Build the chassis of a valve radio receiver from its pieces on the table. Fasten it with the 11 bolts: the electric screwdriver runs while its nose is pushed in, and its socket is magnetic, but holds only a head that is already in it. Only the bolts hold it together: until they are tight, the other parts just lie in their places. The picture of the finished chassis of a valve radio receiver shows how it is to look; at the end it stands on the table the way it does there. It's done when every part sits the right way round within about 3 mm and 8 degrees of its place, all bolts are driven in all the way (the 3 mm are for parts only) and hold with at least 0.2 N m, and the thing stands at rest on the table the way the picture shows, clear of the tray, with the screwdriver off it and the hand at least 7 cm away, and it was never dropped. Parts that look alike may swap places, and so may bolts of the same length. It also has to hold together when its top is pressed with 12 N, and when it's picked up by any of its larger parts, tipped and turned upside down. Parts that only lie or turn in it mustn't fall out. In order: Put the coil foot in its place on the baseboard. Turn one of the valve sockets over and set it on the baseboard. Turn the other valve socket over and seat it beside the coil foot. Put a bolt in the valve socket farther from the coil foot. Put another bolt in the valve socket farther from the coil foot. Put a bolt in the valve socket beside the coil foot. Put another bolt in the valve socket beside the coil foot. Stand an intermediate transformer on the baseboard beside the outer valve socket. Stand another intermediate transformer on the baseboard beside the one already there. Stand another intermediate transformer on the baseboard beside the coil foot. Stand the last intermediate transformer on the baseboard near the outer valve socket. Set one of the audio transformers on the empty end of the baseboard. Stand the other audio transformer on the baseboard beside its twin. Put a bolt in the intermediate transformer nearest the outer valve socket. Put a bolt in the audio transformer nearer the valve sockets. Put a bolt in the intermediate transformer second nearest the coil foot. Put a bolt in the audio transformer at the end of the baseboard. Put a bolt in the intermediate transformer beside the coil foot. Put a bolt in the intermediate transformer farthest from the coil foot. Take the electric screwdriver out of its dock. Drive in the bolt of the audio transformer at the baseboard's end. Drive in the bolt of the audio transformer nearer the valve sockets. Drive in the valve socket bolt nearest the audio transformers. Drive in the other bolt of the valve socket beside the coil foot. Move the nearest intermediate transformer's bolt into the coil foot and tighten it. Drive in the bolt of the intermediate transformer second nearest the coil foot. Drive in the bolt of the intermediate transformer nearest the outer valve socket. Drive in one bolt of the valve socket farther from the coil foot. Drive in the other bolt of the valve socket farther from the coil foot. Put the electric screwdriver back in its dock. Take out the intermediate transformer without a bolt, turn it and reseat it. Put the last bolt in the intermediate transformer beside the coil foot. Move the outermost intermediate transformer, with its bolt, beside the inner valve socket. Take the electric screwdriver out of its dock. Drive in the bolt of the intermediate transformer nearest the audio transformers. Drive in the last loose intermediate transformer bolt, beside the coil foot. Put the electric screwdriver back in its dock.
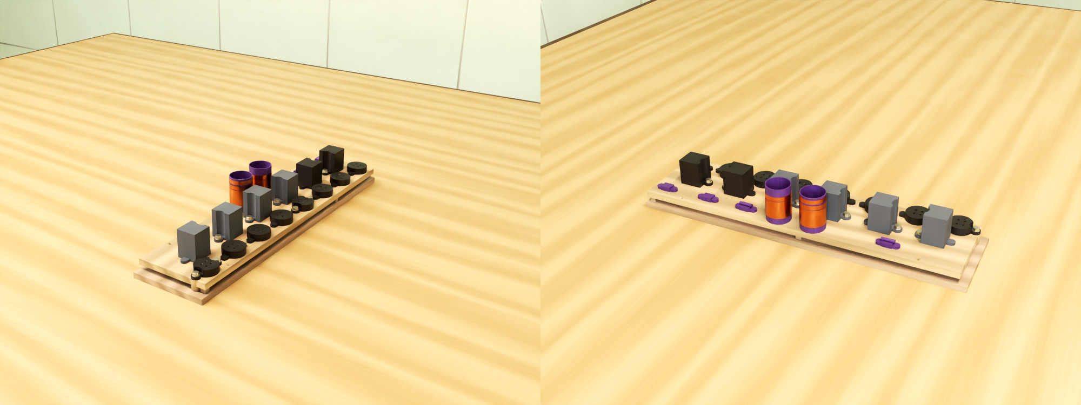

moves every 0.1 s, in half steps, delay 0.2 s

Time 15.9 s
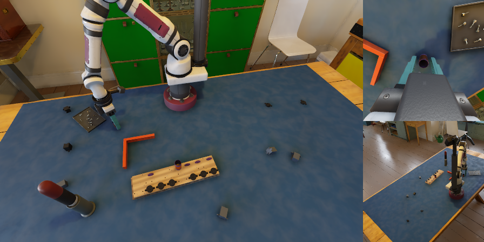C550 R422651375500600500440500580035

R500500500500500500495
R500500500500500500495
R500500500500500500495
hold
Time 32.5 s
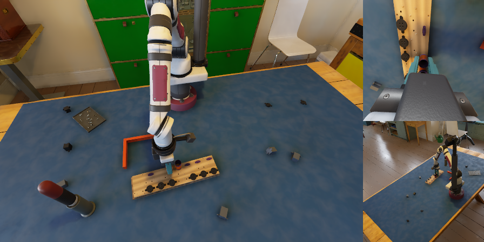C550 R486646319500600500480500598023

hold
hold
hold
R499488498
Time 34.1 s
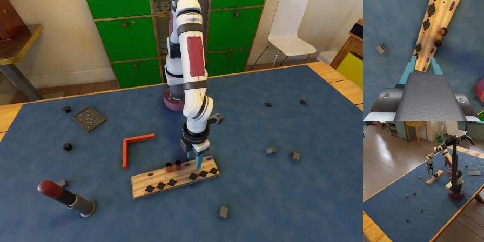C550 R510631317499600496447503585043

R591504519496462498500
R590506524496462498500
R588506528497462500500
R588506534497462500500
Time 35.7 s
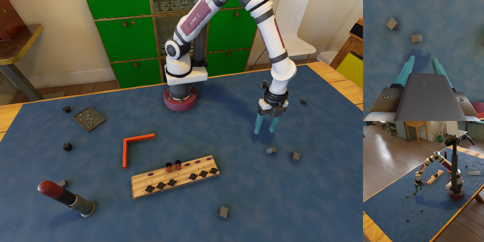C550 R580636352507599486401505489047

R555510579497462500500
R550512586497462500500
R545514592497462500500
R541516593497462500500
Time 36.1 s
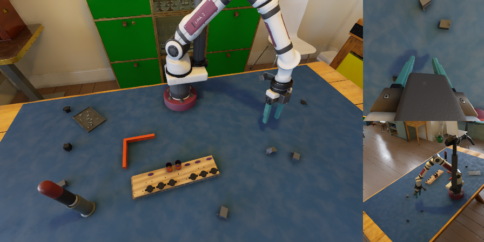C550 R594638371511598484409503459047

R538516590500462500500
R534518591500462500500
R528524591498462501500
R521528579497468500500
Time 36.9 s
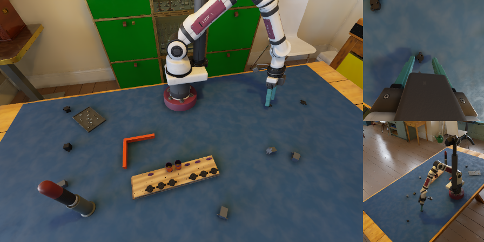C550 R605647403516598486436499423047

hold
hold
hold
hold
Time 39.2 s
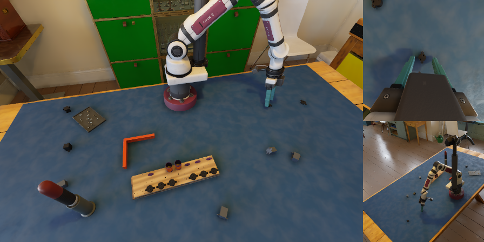C550 R607648403519597485436500423046

R533498496485498479500
R526496500486498480500
R518496500486498483497
R513498500486498483500
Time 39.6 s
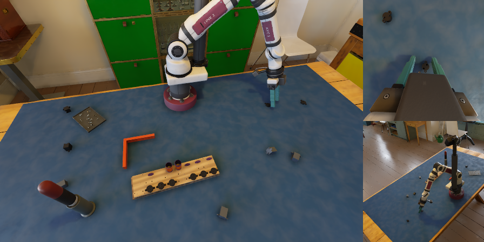C550 R613647402532592475438500422044

R506500501488498482497
R500500503488498482500
R493498501483500480497
R480500504480498475500
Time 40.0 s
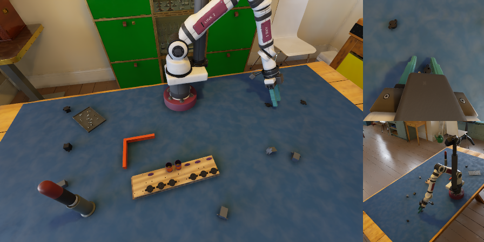C550 R615647402542585468439500421038

R469500507480496472500
R464502509483496473500
R464506506485498479500
R483516498491498489500
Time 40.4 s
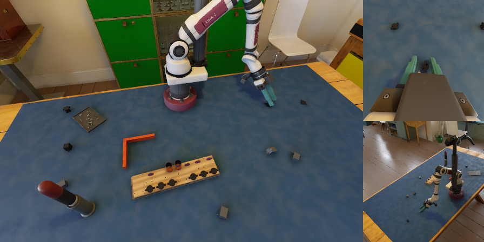C550 R609647403558569457440501420035

R502524493497500497500
R506518495
hold
hold
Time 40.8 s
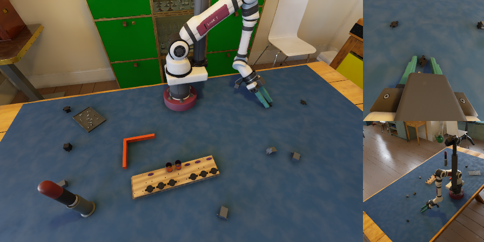C550 R607651403562564455441501419035

R500500500500500500497
R500500500500500500496
R500500500500500500508
R500500500500500500508
R500500500500500500497
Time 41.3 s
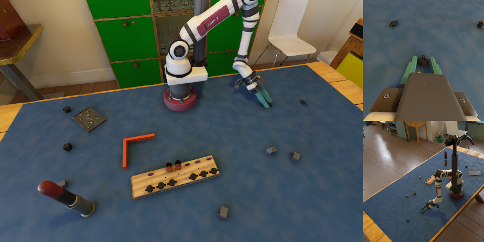C550 R607651403562564455441501419031

hold
hold
R500500500500500500497
hold
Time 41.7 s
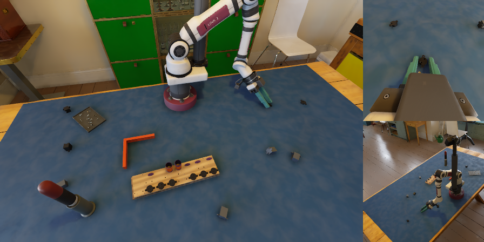C550 R607651403562564455441501419028

R500500500500500500497
hold
R500500500500500500497
hold
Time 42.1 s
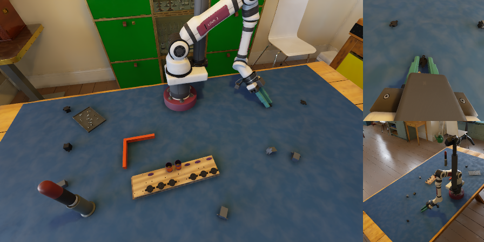C550 R607651403562564455441501419022

hold
R500500500500500500496
R500500500500500500508
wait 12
R500500500500500500509
R500488500497498503500
R499474498494494508500
R495476497490488516500
R493486495485484523500
R492492494483482527500
R492496491482482528500
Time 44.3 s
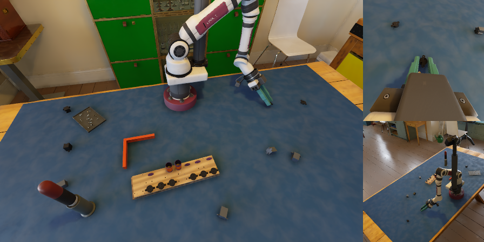C550 R607647402560566455445494417022

R491498492482480528500
R491498492483480527500
R491498492483482527500
R491498492483482530500
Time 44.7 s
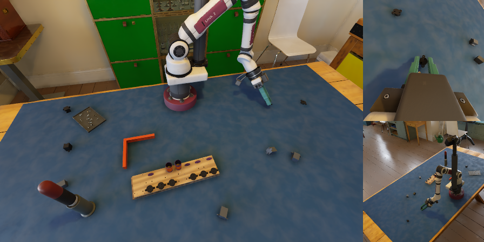C550 R605646401552572454463470412022

R492498494483480530500
R492498494483480527500
R491498492483480527500
R491498492482480528500
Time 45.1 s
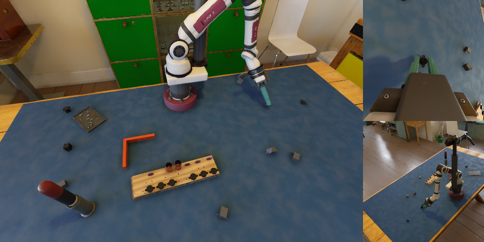C550 R603646399544576452481455413022

R491500492482480528500
R491500492482480528500
R491500492482480528500
R492498491483480527500
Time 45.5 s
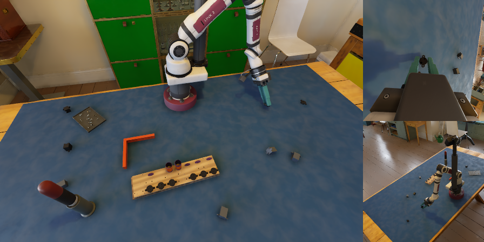C550 R601646397535578448505443418022

R491498489483480527500
R491500489480482527500
R491500492480482527500
R491498492482480528500
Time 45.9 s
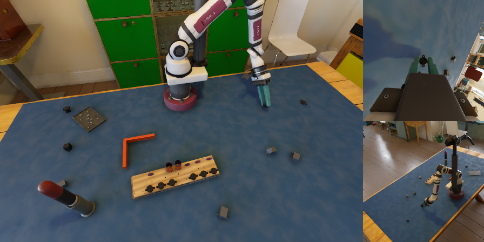C550 R599645395527577443529436428022

R491498492482480528500
R492500494483480527500
R494498492483480527500
R492498491482480528500
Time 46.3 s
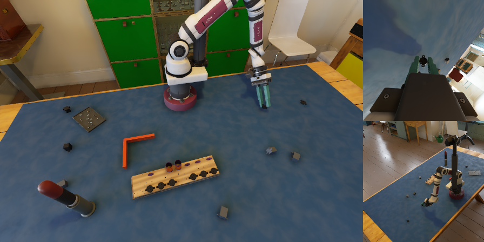C550 R597645394520573435552436443022

R492500491482480528500
R494498492483482527500
R492498491483482527500
R492498491483480527500
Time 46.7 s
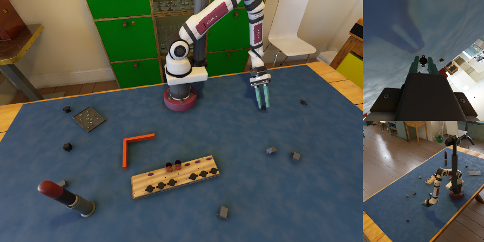C550 R595645392516569429572443461022

R494500492482480528500
R494500492482480528500
R492500491482480525500
R492500491483480527500
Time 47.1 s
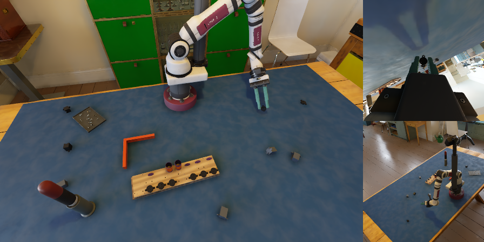C550 R593645390513562423587455479022

R495502491482480528500
R495502491483482527500
R494502492483480527500
R494504492483480527500
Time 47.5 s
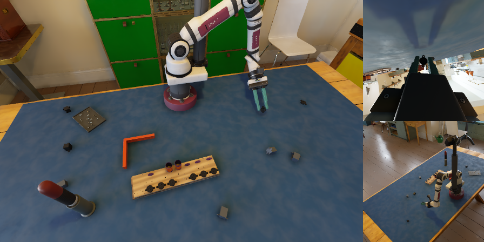C550 R592645388513553416597475499022

R495506494483482524500
R496508495485486520500
R497514497492492512500
R499522498497496505500
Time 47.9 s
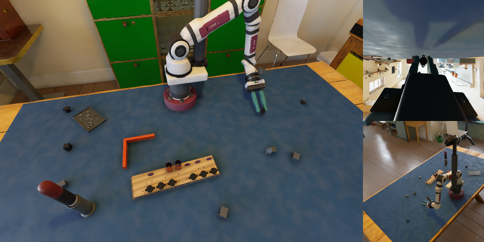C550 R590646386515545412599495515022

R502518499
R502510499
R501506502
R499504506
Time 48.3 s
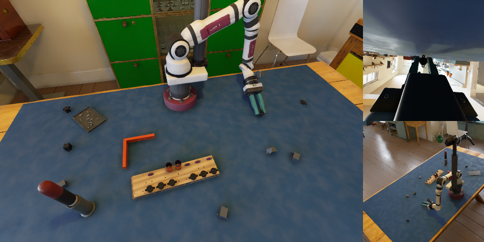C550 R590649386516543411598499518022

R498504507
R498504507501500502500
R499504506507500502500
R500502503514500501500
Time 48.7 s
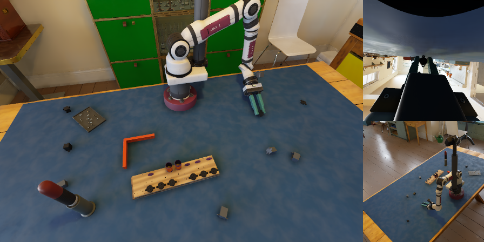C550 R590650387516543411598499518022

R498500504521500503500
R498500504528500506500
R498502504532500507500
R498502504535500508500
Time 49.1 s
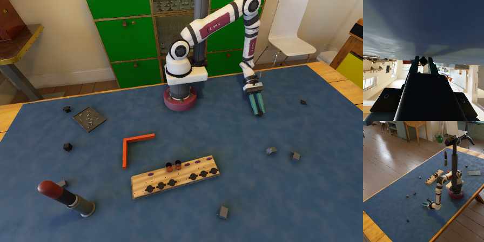C550 R590651388516552416598499518022

R498502504536502506500
R498502504536502506500
R500504503535500508500
R498504504535500508500
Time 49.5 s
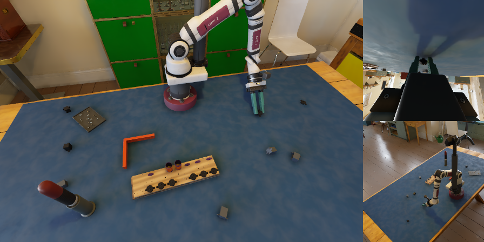C550 R589651388512572431599500517022

R498502504536500506500
R500502503535500505500
R500502503535500505500
R500504503535500508500
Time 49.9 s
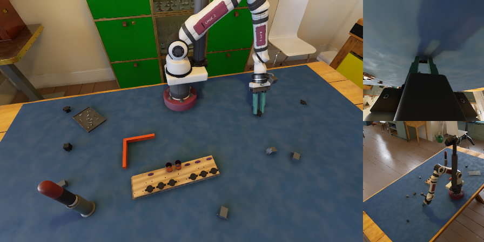C550 R589652390508588453599500517022

R501502502535500508500
R501502502536500506500
R500502503534500506500
R500502503529500504500
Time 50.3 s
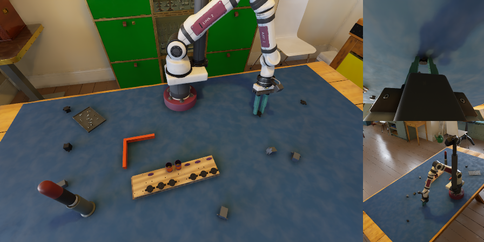C550 R589652390503597477599501517022

R498502501521500503500
R500500500511500501500
R500500500506498501500
hold
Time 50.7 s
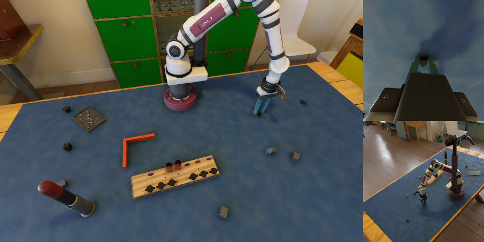C550 R589653390500600498599500517022

hold
hold
hold
hold
hold
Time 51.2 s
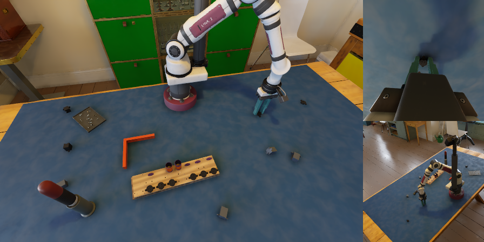C550 R589653390500600500598500518022

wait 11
R500500500500500500515
R500500500500500500514
hold
hold
R500498500
R500484500500498500500
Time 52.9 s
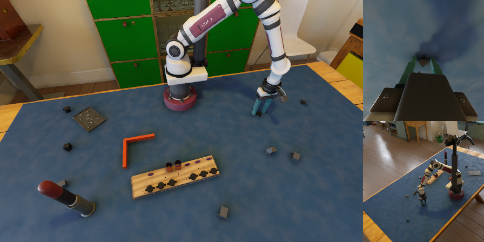C550 R589653390500600500598500518036

R502470499500494500500
R500468497500484500500
R499476496500474500512
R500494497500474500500
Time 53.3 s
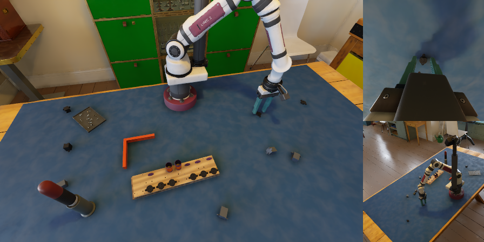C550 R589649390500600500598500520036

R500508497500482500500
R500510500
hold
hold
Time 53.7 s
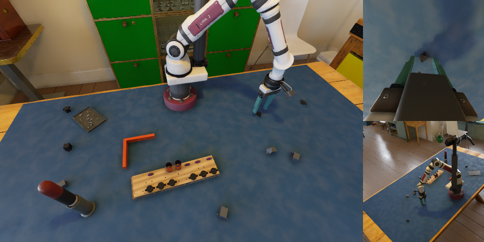C550 R589647390500600500593500536048

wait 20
R500500500500500500497
R500508497
R501516494
R503522495500500500497
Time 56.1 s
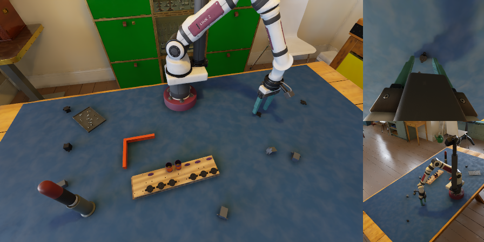C550 R589648390500600500593500536048

R503522497
R499516498500500500497
R499506498
R500504500500500500497
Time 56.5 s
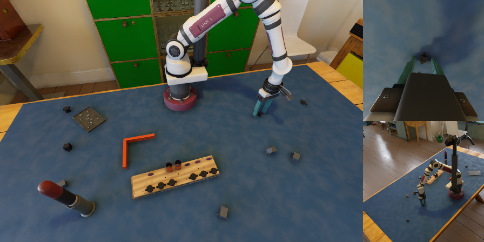C550 R589652389500600500593500536042

R500504500
R500502500500500500497
R500502500
R500502500500500500497
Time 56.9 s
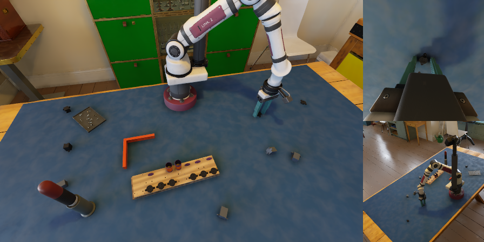C550 R589653389500600500593500536033

hold
R500502500500500500497
hold
R500502500500500500497
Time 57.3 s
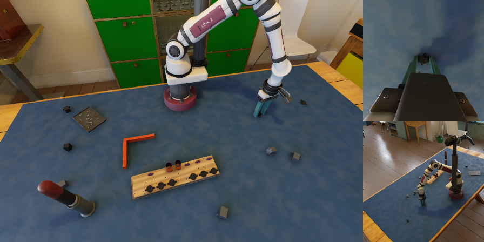C550 R589653389500600500593500536028

hold
R500502500500500500497
hold
R500502500500500500497
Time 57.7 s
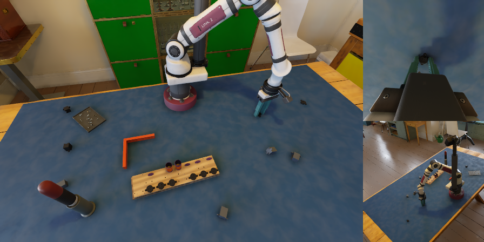C550 R589653389500600500593500536025

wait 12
R498488494500502500500
R496466483500506500500
R493454459500512500500
R484458430500522500500
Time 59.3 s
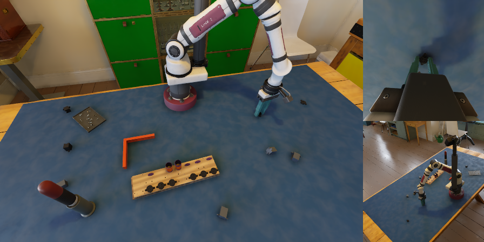C550 R589650387500600500594500535022

R475468409498528501500
R466474399498528501500
R460476395498528501500
R456480396498530501500
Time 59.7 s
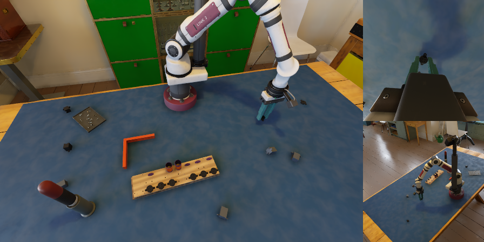C550 R585643372500600500598500520022

R452484397498530501500
R446486400498530501500
R441488403498528501500
R436490407497528503500
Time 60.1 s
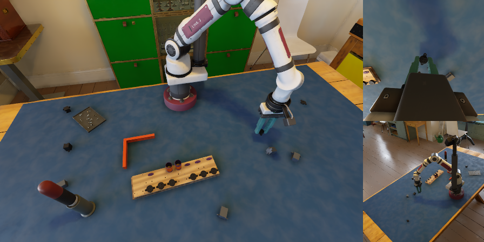C550 R575639350500600501600500498022

R430492412497528503500
R424492417498528501500
R417494421498528501500
R411496426497528503500
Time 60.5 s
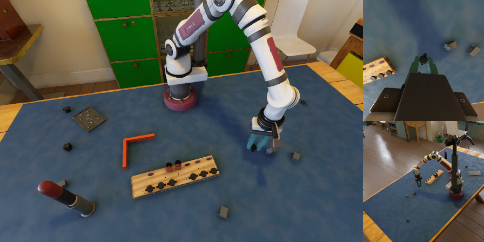C550 R561637331500600501597500477022

R409498430497528503500
R408500436498528501500
R406500440498528501500
R405500444497528503500
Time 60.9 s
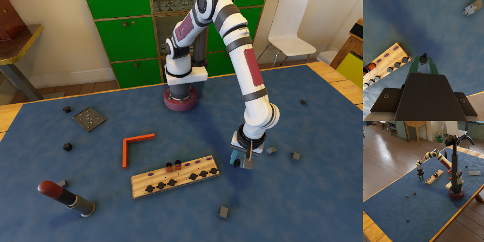C550 R540636315501600501589500455022

R400500451497526503500
R398500457498526501500
R394500463500526503500
R391502468500526503500
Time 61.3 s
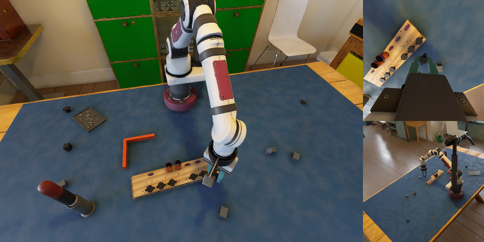C550 R521636305501600500580500440022

R389504475498526501500
R388506481498526501500
R388508484500526503500
R387512489500526503500
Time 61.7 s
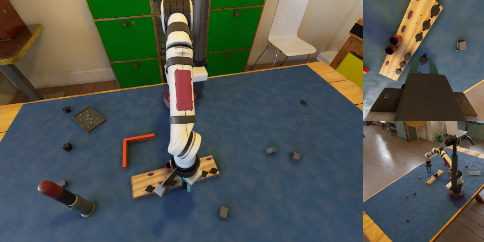C550 R495636299501600500565499424022

R390516495500526503500
R389520501500524503500
R403526505500522503500
R424532508500518503500
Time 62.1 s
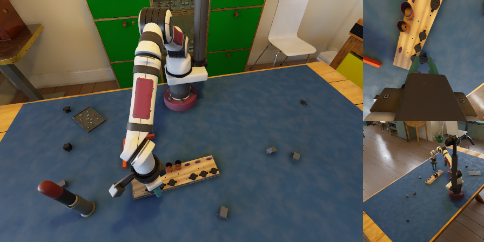C550 R475639298501600501552500414022

R450534508498512501500
R477532503
R494522502500502503500
R500512500
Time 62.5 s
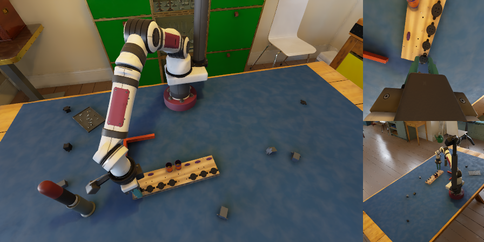C550 R460645299501600500542500409022

hold
hold
hold
hold
hold
